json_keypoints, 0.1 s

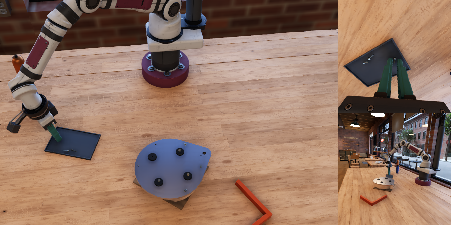R 264 -370 22, -8 12 -99, -82 -57 0, 10. Camera 985 -111 954, -64 8 -77, 12 99 0
{"arm": {"points": [274.0, -384.9, 140.8, 276.5, -361.9, 22.1, 251.9, -379.0, 22.0]}}

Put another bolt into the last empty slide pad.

{"arm": {"points": [273.9, -384.8, 136.2, 276.5, -361.8, 17.5, 251.9, -378.9, 17.5]}}
